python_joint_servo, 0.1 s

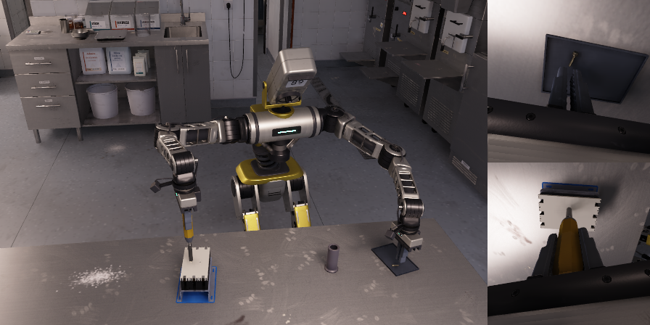R joints 119 59 -111 68 -79 100 95, 485 -454 1017, 0 0 -100, -100 -4 0, 28. L joints 77 28 -81 50 -100 85 -66, 589 260 801, 0 -1 -100, -100 -6 0, 7. Torso joints 343. Base. Camera 1625 -582 1864, -84 23 -49, 26 97 0
right.servo_j([2.078, 1.034, -1.931, 1.185, -1.371, 1.742, 1.654])
right.gripper.move(0.028)
left.servo_j([1.347, 0.497, -1.419, 0.872, -1.742, 1.478, -1.145])
left.gripper.move(0.007)
torso.move(0.343)
base.move(0.000, 0.000, 0.000)

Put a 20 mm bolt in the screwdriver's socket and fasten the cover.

right.servo_j([2.068, 1.030, -1.932, 1.178, -1.371, 1.736, 1.651])
right.gripper.move(0.000)
left.servo_j([1.347, 0.496, -1.419, 0.869, -1.742, 1.478, -1.146])
left.gripper.move(0.008)
